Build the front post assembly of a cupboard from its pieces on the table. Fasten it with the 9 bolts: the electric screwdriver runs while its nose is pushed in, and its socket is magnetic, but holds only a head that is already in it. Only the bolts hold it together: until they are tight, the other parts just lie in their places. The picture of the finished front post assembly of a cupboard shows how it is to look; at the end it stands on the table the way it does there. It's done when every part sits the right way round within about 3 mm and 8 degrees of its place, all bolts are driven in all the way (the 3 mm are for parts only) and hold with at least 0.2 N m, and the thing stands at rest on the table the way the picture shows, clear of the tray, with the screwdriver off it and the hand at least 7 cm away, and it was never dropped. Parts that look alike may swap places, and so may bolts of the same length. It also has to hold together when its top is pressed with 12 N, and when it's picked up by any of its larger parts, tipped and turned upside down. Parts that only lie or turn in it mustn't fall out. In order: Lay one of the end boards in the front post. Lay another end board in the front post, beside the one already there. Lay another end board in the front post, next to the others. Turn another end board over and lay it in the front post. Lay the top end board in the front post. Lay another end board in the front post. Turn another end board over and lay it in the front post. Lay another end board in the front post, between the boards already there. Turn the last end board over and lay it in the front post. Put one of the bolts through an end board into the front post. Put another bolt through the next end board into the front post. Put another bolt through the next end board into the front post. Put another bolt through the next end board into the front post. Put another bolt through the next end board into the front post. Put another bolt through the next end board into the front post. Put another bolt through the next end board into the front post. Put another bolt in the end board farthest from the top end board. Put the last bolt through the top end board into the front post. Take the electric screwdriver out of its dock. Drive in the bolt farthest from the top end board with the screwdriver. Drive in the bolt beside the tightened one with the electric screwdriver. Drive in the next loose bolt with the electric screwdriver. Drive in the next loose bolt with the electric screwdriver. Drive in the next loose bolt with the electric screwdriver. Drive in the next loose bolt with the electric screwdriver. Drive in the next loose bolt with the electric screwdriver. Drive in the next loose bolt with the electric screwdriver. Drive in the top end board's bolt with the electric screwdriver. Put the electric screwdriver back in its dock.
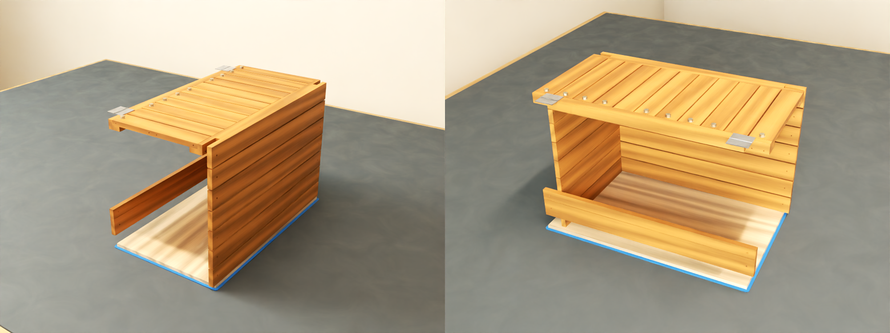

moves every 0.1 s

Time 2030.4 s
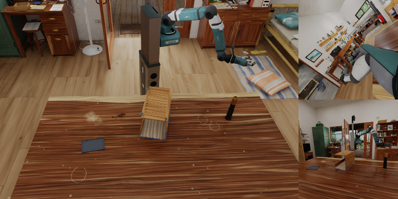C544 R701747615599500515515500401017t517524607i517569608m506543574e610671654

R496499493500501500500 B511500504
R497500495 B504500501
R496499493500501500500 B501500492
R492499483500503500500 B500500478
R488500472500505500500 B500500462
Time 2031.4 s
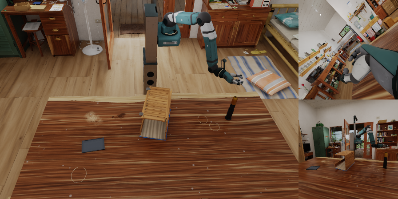C544 R658747551596500473473499404017t517524607i517569608m506543574e594671627

B500500434
R503500503500499500500 B500500443
R512500510500497500500 B500500454
R521500517500496500500 B500500468
R527500522500494500500 B500500484
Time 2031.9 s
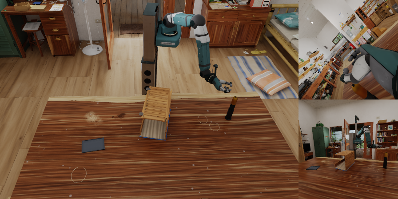C544 R639747535592500460460500408017t517524607i517569608m506543574e582671616

R532500525500493500500
R530500523500494500500
R520499517500496500500
R511499510
R504500504500499500500
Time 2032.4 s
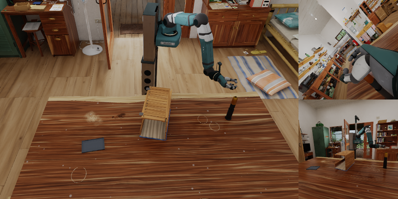C544 R649747544595500467467500405017t517524607i517569608m506543574e588670620

R502500501
hold
hold
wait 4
Rt502501500
Rt518510503i501503499m500502505
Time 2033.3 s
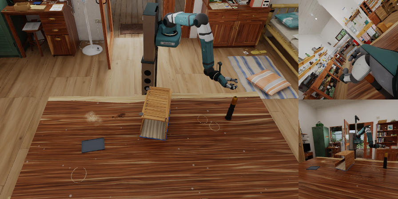C544 R650747544595500468468500405017t519525607i517569608m506543574e588670620

Rt539527499i502507498m499508517
Rt546545488i503509497m498526530
Rt531555474i504508498m499535528
Rt509547472m500526517
Ri503502500m501516507
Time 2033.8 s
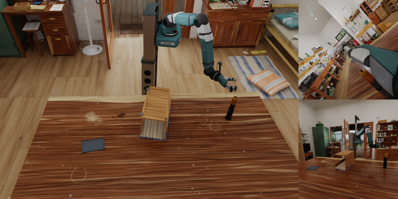C544 R650747544595500468468500405000t570588584i522580605m505577610e588670620

Rt495511492m500508502
Rt496504498
Rt498501500
hold
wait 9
R503503498i499487493m500486492
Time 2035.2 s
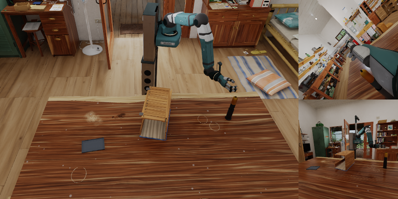C544 R650747544595500468468500405000t564595580i523579605m505583610e588671620

R509507493
R516512488500499500500i500495496m500495497
R522516484500499500500i500502501m500501502
R521519484500499500500i501511505m500511507
R515522487
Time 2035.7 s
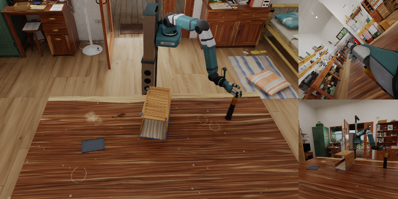C544 R660755537595500470470499405000t564595580i523576603m505579609e591681618

R508525491i500507503m500508503
R502526496501500500500
R500527499
R500526500500500500500
R499524499
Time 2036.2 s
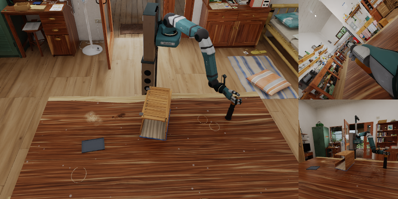C544 R661769535595500470470500405000t564595580i523580605m505584611e593696617

R499521499
R499515500
R499507500
hold
hold
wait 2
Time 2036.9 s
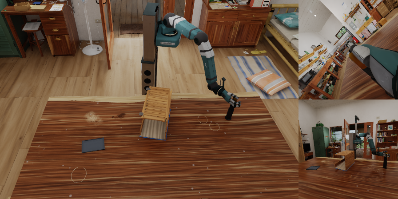C544 R661774535595500470470500405000t564595580i523580605m505584611e593702617

hold
Ri500487493m500486492
R501500502
R501499504i500488492m500486491
R501499503i500490491m500489490
Ri500491491m500490490
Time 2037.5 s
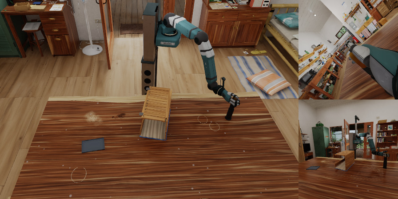C544 R661774536595500470470500405000t564595580i523564594m505565599e593702617

Ri500499500m500491489
R500500500500500500500m500493489
Ri499499499m501499499
Rm500499498
R500500500i500497496m500498497
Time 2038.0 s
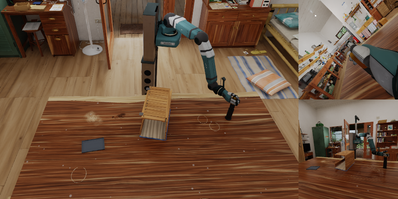C544 R662773536595500470470500405000t565595579i522561592m505558591e593702617

R502500499i500496495m500497495
R503500498i500495494m500496494
R503500497i500496494m500496494
R502500497i500496494m500497494
R501499498i500496495m500497494
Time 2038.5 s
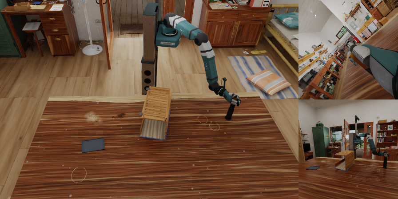C544 R663773534596499470470500404000t565595579i522556587m505554586e593703617

R500499498i500497495m500497494
R500499497i500497495m500497494
R500499497i500497494m500497494
R500499498m500498494
R500500498i500497494m500498494
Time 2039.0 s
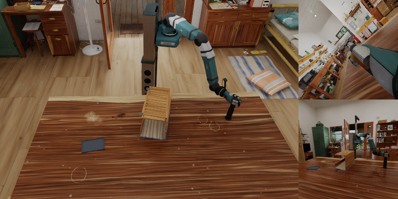C544 R664773533595499470470500405000t566595579i522552585m505550583e593704617

R500500498m500498494
Ri500497494m500498494
Rm500498494
Ri500497494m500498494
Rm500498493
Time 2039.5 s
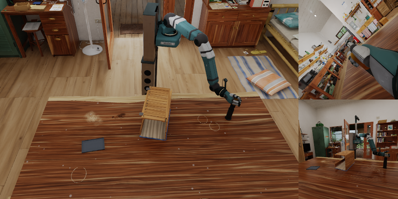C544 R664773532595499470470500405000t566595579i522550583m505547582e593705617

hold
Ri500497494m500498493
hold
hold
Ri500498494m500498493
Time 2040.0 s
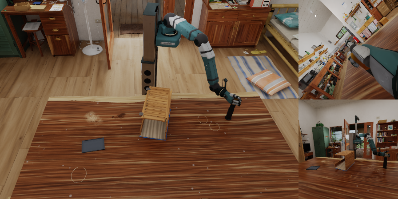C544 R664773532595499470470500405000t567594579i522548583m505545581e593705617

hold
Ri500498494
Rm500499493
R498500501i500498494
Rm500499493
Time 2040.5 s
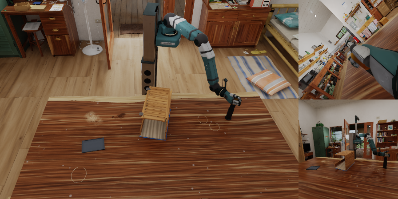C544 R664773532595499470470500405000t567594579i522548582m505544580e593705617

hold
Ri500498494
Rm500499492
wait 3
Ri500498494m500499492
hold
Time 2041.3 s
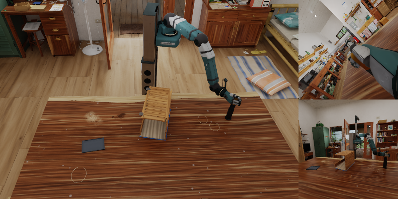C544 R664773532595499470470500405000t567594579i522547582m505543579e593705617

hold
hold
Ri500498494
hold
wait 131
R498496500
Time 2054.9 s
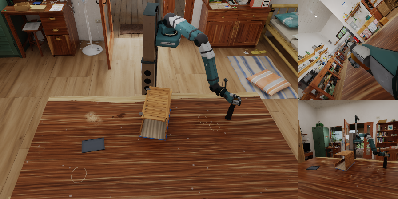C544 R664773532595499470470500405000t567594579i522547582m505543579e593705617

R497487500
R497474500i500498493
R496462500m500499492
R494455500
R489452499500501502500
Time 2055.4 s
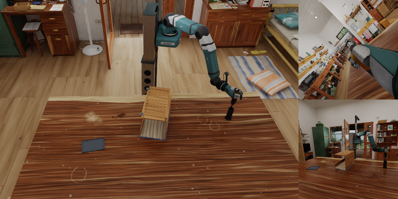C544 R662756532595498469469500405000t567594579i522546581m505542578e592691617

R483452498500502502500i500498493
R477453496501503502500
R473457493501504502500m500500492
R470462491500505501500i501498493
R466466489499505501500m501500492
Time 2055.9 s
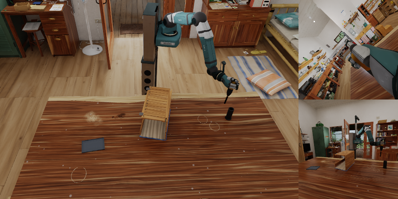C544 R648734529593499463463500407000t568594579i522544579m505540576e585668619

R462469487499506500500
R459472486500507500500
R458475487500507500500m500500492
R458477489500507500500
R456478491500507500500
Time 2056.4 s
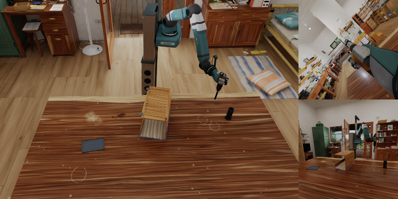C544 R625720522587498451451500413000t568594579i522543579m505539575e573655621

R454479493499507500500i500499493m500500492
R452481495499508500500
R451485497500508500500i500499493
R450489499500508500500i500499493m500501492
R449493500500508500500
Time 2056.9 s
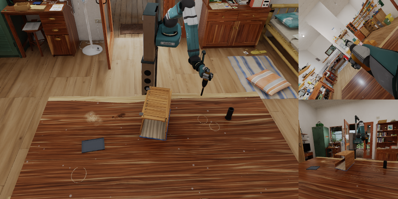C544 R599713521580497440440500420000t568593579i521542579m505538574e562646623

R447496501500508500500
R447498503499509500500
R448500505499509500500m501501492
R449500507500509500500
R449500508500509500500
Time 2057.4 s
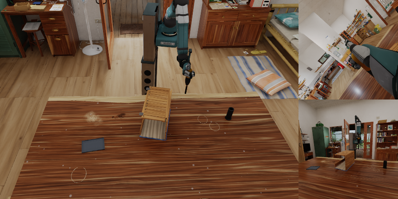C544 R571712524569496428428499431000t568593579i521542578m505538574e552642625

R449501510500509500500
R450501511499509500500
R451500513499509500500
R452499515500509500500m500501492
R452499517500509500500
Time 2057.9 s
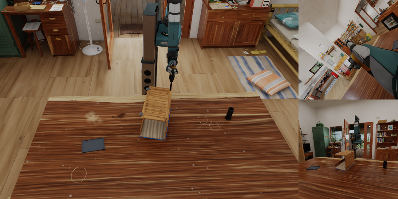C544 R545712531557495418418499443000t568593579i521542578m505538574e542639627

R452499518499509500500
R453500519500509500500
R454501522500509500500
R457501523499509500500
R461501521499508500500
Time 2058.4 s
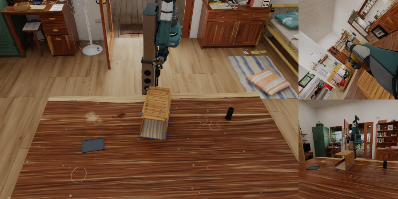C544 R521713543542493410409498458000t568593579i521542578m505538574e532637630

R467502518500507500500i500499493m500501492
R476503515500506500500
R484506510
R492511504m501501492
R497511501i501499493
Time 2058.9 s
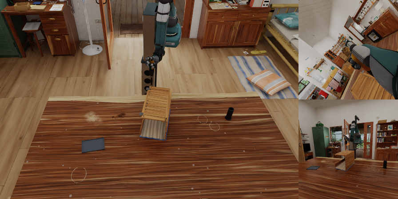C544 R512717548535492407406499465000t568593579i521541578m505537573e527638630

R500506500501500501500
R500501500
hold
Rm500501491
hold
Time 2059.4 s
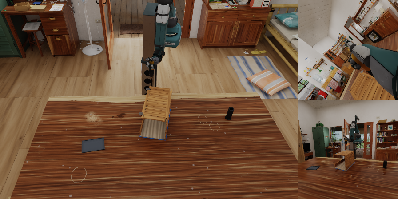C544 R511718548535493407406498465000t568593579i522541578m505537573e526640629

hold
Ri500499493
hold
hold
Ri500499492
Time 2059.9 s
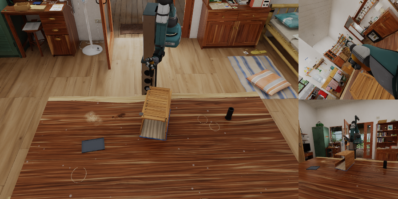C544 R512717548535493407406498465000t568593579i521541578m505536573e526640629

hold
hold
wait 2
R500500501
R501503502499500501500
R501506503497500501500
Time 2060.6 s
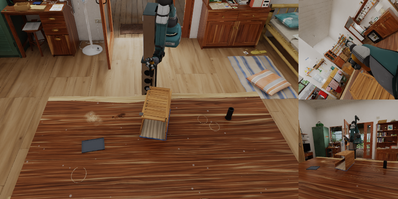C544 R512718549535492407406497465000t568593579i521540577m505536573e526640628

hold
R500501501
hold
hold
hold
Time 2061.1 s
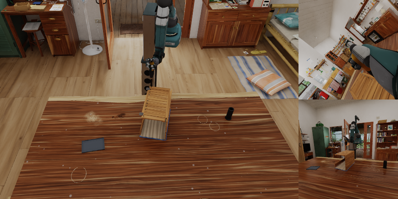C544 R512719549535490407406496465000t568593579i521540577m505536572e526642626

hold
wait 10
R500500499
R499501499
R499502499
R499503500
